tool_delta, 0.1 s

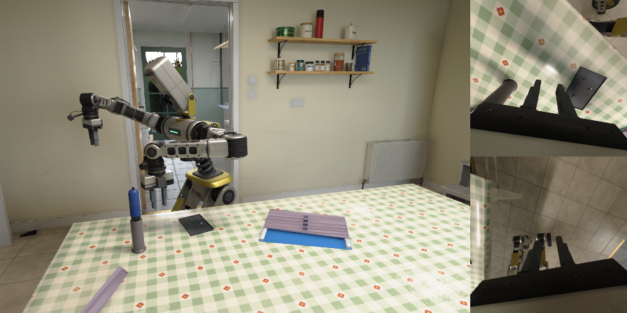R -686 284 1366, 1 100 1, -74 0 67, 30. L -289 442 1000, 0 100 0, 80 0 60, 31. Base. Camera 554, 0 25 97, 100 0 0

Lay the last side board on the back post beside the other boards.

R503493500500501498500 L495506500500500498500 B513501568
